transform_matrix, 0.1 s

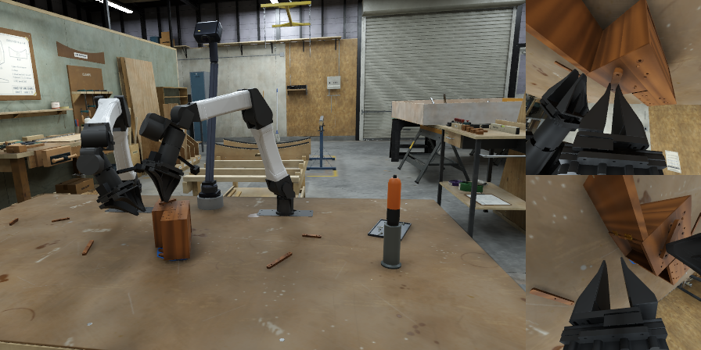R 358 -101 97, 0 48 -88, 6 88 48, 25. L 355 -15 135, 40 -26 -88, 50 87 -3, 10. Camera 1331 450 419, -96 -17 -21, -17 99 -3
right matrix: -0.998 0.062 -0.001 0.358 0.054 0.877 0.478 -0.101 0.031 0.477 -0.879 0.097; gripper: 0.025
left matrix: -0.768 0.501 0.400 0.355 0.428 0.865 -0.261 -0.015 -0.477 -0.029 -0.879 0.135; gripper: 0.010

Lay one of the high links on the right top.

right matrix: -0.998 0.062 -0.002 0.358 0.054 0.877 0.477 -0.101 0.032 0.476 -0.879 0.097
left matrix: -0.770 0.501 0.396 0.354 0.432 0.865 -0.256 -0.014 -0.471 -0.026 -0.882 0.132; gripper: 0.000
